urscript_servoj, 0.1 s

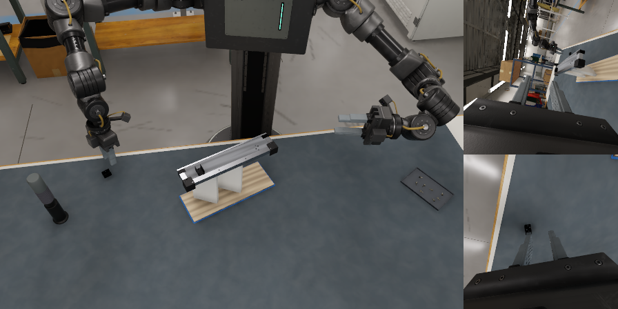R joints 104 54 -124 95 -59 2 -10, 544 -440 107, 15 3 -99, 63 77 12, 32. L joints 41 52 -19 94 -62 48 139, 521 258 323, 6 -100 0, 0 0 -100, 38. Torso joints 710. Base. Camera 1267 30 1099, -62 -6 -78, -10 99 1
servoj([1.8121, 0.9463, -2.1653, 1.6579, -1.0288, 0.0339, -0.1813]) # right
rq_move(180) # right
servoj([0.7071, 0.9053, -0.3394, 1.6412, -1.0873, 0.8366, 2.4320]) # left
rq_move(166) # left
set_torso([0.710])
set_base([0.000, 0.000, 0.0000])

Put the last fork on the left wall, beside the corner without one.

servoj([1.7718, 0.8855, -2.1832, 1.4792, -1.1003, 0.1542, -0.1683]) # right
set_base([0.000, 0.000, -0.0001])
